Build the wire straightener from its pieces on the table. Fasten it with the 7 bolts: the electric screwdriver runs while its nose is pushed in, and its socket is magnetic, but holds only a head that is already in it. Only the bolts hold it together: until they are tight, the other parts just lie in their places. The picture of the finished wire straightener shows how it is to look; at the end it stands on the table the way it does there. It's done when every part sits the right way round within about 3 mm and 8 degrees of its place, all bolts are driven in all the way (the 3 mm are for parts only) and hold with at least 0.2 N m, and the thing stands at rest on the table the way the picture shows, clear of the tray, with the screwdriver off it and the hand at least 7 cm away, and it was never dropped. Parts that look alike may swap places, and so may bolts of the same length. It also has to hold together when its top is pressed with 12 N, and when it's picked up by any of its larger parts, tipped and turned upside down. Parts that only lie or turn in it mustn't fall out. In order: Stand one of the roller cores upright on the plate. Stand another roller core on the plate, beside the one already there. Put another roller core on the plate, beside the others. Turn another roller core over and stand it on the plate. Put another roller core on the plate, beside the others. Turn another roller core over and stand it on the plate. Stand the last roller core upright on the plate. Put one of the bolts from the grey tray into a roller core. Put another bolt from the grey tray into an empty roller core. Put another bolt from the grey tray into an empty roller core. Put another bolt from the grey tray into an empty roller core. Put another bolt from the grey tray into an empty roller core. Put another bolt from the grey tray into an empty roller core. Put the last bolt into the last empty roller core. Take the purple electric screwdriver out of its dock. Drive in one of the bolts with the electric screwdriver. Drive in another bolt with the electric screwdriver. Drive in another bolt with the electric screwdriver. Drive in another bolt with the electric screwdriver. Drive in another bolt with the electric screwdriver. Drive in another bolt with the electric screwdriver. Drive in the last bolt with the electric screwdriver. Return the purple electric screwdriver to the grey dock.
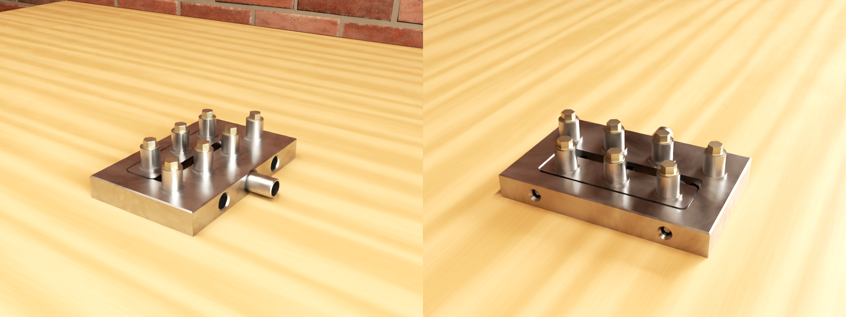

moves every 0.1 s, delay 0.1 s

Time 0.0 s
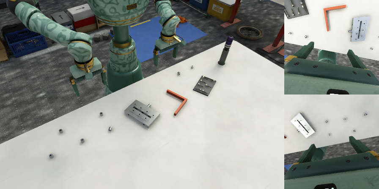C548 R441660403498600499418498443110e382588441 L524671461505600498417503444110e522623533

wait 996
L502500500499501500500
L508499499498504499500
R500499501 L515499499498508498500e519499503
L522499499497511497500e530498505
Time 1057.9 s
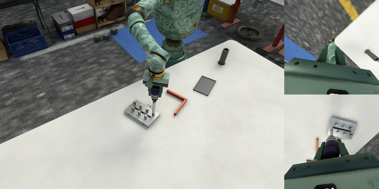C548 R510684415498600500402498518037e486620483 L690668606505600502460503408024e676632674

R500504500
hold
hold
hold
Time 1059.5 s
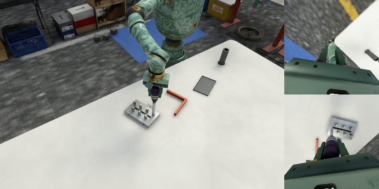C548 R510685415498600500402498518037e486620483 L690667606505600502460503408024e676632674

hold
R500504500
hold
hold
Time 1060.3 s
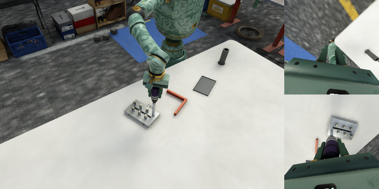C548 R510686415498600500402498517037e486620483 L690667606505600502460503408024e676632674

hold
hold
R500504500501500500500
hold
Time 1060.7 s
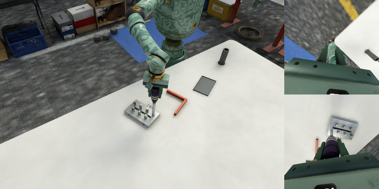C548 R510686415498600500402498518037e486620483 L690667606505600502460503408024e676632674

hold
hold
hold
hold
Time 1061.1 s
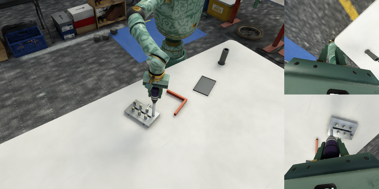C548 R510686415498600501402498518037e486620483 L690667606505600502460503408024e676632674

Re500513501
hold
R500504501
hold
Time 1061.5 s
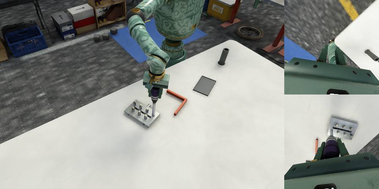C548 R510686415497600500402497518037e486623483 L690668606505600502460503408024e677632673

hold
hold
hold
R500502500
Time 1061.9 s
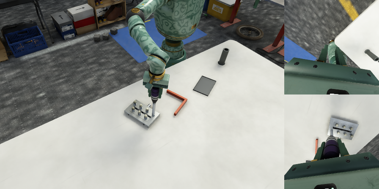C548 R510686415498600500402498518037e486623483 L690667606505600502460503408024e677632673

R500496500
R498491500
R493485497
R486481494
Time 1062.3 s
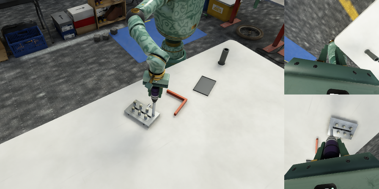C548 R510684415499600502402498518037e486623483 L690667606505600502460503408024e677632673

R481489491
R480497491
R486502494
R492502498
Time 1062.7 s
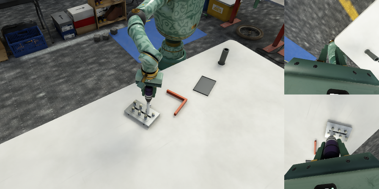C548 R502680411498600501402498518037e487623482 L690667606505600502460503408024e677632673

R496501500
R498500500
R499499499
hold
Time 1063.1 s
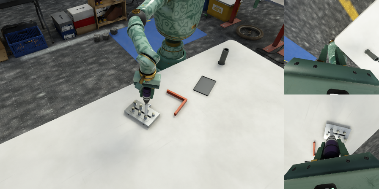C548 R500682410498600501402498518037e488624482 L690667606505600502460503408024e677632673

hold
hold
hold
hold
hold
hold
hold
hold
hold
hold
R500499501
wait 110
R499499500
R499501500
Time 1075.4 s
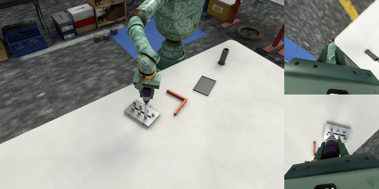C548 R500682410498600501402498518037e488624482 L690667606505600502460503408024e677632673

R499503500
R499504500
R500505501
hold
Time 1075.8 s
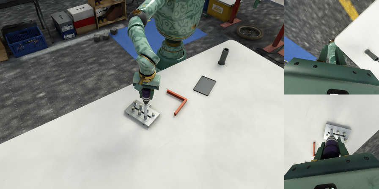C548 R500683410498600501402498518037e488624482 L690667606505600502460503408024e677632673

hold
hold
R500502500
hold
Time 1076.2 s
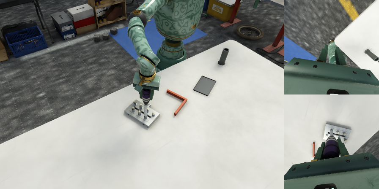C548 R500684410498600501402497518037e488625482 L690667606505600502460503408024e677632673

R500503500
R500503500
R500503500
R501504500
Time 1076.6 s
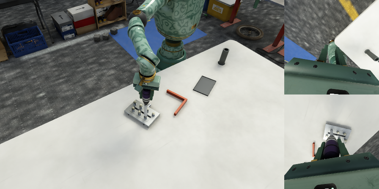C548 R500684410497600501402497518037e488625482 L690667606505600502460503408024e677632673

hold
hold
hold
R501504499
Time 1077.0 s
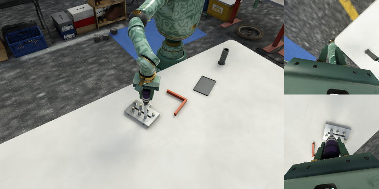C548 R500684411497600501402497518037e489625481 L690668606505600502460503408024e677632673

hold
hold
R500504499
hold
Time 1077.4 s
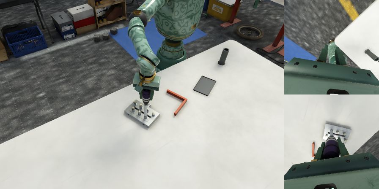C548 R500684411497600502402497518037e489625481 L690668606505600502460503408024e677632673

hold
hold
hold
R500504499
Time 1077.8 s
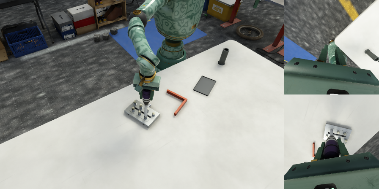C548 R500685411498600501402498518037e489625481 L690668606505600502460503408024e677632673

hold
R500504500
hold
hold
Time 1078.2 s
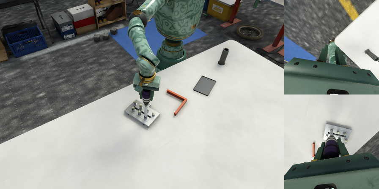C548 R500685410498600501402498518037e489625481 L690667606505600502460503408024e677632673

R499504499
hold
R500504500
R500504500
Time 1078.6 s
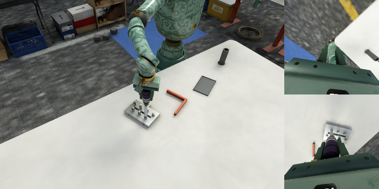C548 R500685410498600501402498518037e489625481 L690667606505600502460503408024e677632673

hold
hold
R500504499
hold
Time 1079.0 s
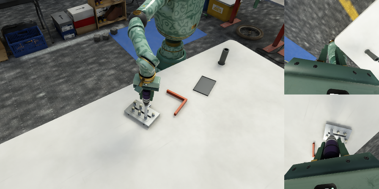C548 R500685410498600501402498518037e489625481 L690667606505600502460503408024e677632673

R500504500
hold
hold
hold
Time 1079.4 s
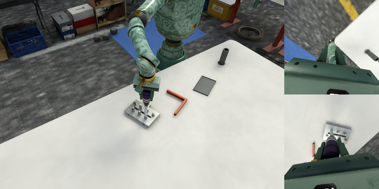C548 R500686410498600501402498518037e489625481 L690667606505600502460503408024e677632673

hold
Re502512501
hold
hold
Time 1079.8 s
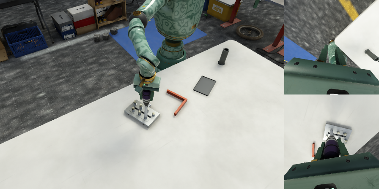C548 R500685410498600501402497518037e489627481 L690667606505600502460503408024e677632673

hold
hold
hold
hold
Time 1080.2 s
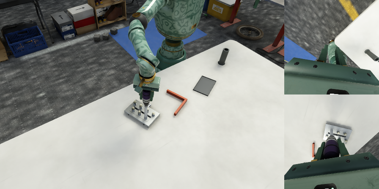C548 R500686410498600501402498518037e489628482 L690668606505600502460503408024e677632673

R500503500
R500504500
hold
R500504499
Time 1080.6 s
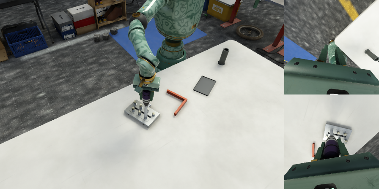C548 R500686410498600501402498518037e489628482 L690667606505600502460503408024e677632673

hold
R500504500
R500505500
hold
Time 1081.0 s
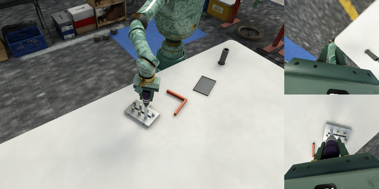C548 R500686410498600501402498518037e489628482 L690667606505600502460503408024e677632673

hold
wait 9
R500502499
R500497500
R500491502
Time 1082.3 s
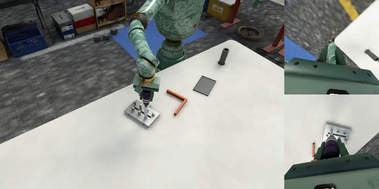C548 R500686410498600501402498518037e489628482 L690667606505600502460503408024e677632673

R501485507
R501480514
R503486522
R505495523
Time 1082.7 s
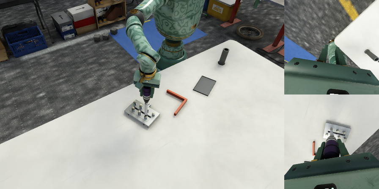C548 R500681413497600500402497518037e484622484 L690667606505600502460503409024e677632673

R504501517
R501502509
R500501505
R500500503
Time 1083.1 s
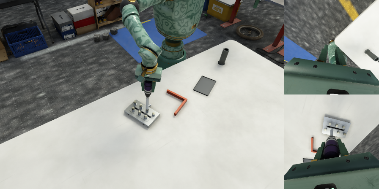C548 R502681420498600501402497518037e479612488 L690667606505600502460503408024e677632673

R500500502
hold
hold
hold
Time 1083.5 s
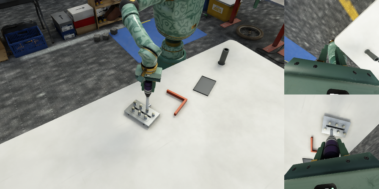C548 R502681421498600501402498518037e479611488 L690667606505600502460503408024e677632673

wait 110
R500499501
R500501502
R500503502
R500504501
R500504501
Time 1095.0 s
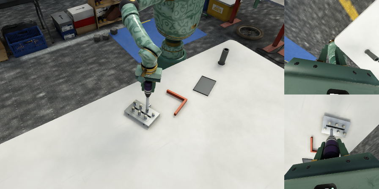C548 R502682421498600501402498518037e479611488 L690667606505600502460503408024e677632673

R499505501
R500502501
R500503501
hold
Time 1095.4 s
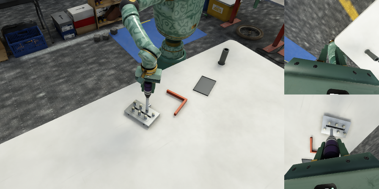C548 R502684421498600501402498518037e479611488 L690667606505600502460503408024e677632673

R500503500
R500504500
hold
R500504500
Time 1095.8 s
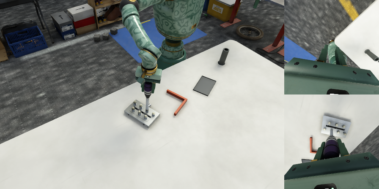C548 R502684421498600501402497518037e479612488 L690668606505600502460503408024e677632673

hold
R500504500
R500504501
R500505501
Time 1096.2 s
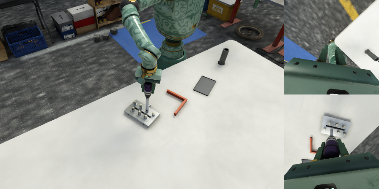C548 R502684421498600501402498518037e479612488 L690668606505600502460503408024e677632673

hold
hold
R500504500
hold
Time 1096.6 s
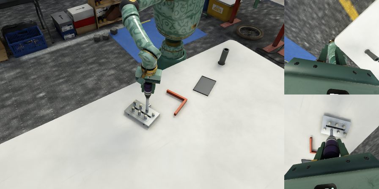C548 R502685422498600501402498518037e479612488 L690668606505600502460503408024e677632673

R500504500
hold
R500505500
hold
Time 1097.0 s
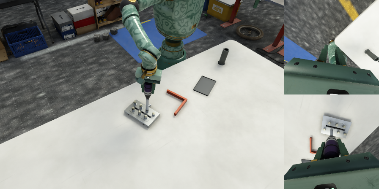C548 R502685421498600501402498518037e479612488 L690667606505600502460503408024e677632673

hold
hold
hold
R500505501
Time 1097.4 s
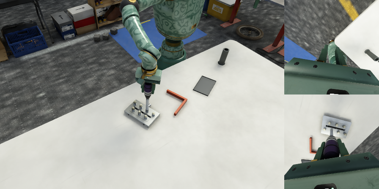C548 R502685421498600501402498518037e479612488 L690667606505600502460503408024e677632673

hold
hold
R500504500
R500505500
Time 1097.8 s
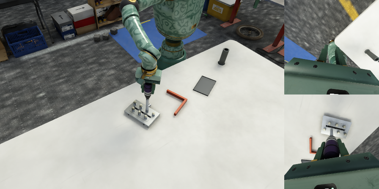C548 R502686422498600501402498518037e479612488 L690667606505600502460503408024e677632673

hold
hold
hold
R500505500
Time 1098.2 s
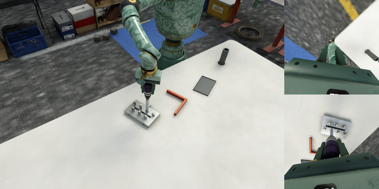C548 R502686422498600501402498518037e479612488 L690667606505600502460503408024e677632673

hold
hold
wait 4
Re503495499
hold
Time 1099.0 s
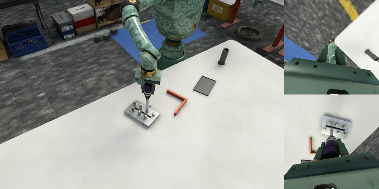C548 R502686421498600501402498518037e479612488 L690667606505600501460503408024e677632673

hold
hold
hold
hold
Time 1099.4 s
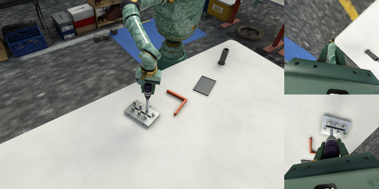C548 R502686421498600501402498518037e480611487 L690667606505600502460503409024e677633673

hold
R500501500
R500495500
R497489499
R491484496
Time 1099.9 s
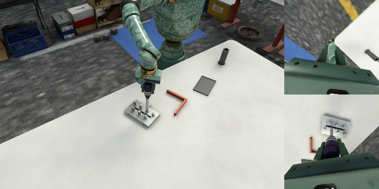C548 R502685421498600501402498518037e480610487 L690667606505600502460503408024e677633673

R484482493
R479490491
R481498491
R488502494501500500500
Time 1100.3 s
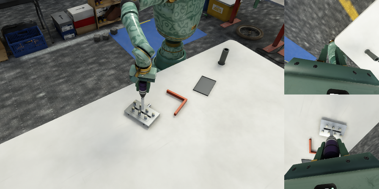C548 R495680418498600501402498518037e480610488 L690667606505600502460503408024e677633673

R494502498
R496501500
R498500500
hold
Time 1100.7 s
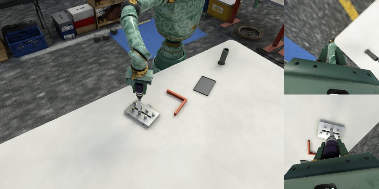C548 R492681417498600502402498518037e480613487 L690667606505600502460503408024e677633673

R499499500
hold
hold
hold
hold
